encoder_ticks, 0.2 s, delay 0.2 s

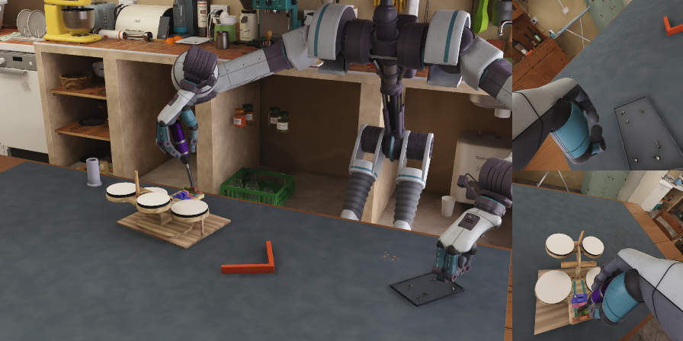R joints 62 62 -22 118 51 -105 76, 650 -426 972, -10 20 -97, 69 -69 -21, 25, tips 22 37 153, 33 80 154, 10 83 153. L joints 72 59 -47 96 66 -56 3, 781 362 830, 0 0 -100, -91 42 0, 0, tips 24 -44 134, 27 -72 136, 9 -54 93. Torso joints 420. Base. Camera 2017 472 1547, -84 -41 -37, -44 90 0
2758,2757,1802,3389,2624,849,2916,25,22,37,153,33,80,154,10,83,153,2864,2715,1518,3140,2800,1408,2084,0,24,-44,134,27,-72,136,9,-54,93,420,0,0,2048

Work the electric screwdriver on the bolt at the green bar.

2742,2758,1802,3393,2617,860,2921,10,23,62,144,31,71,152,8,67,147,2864,2716,1519,3140,2800,1409,2083,0,24,-44,134,27,-72,136,9,-54,93,420,0,0,2048
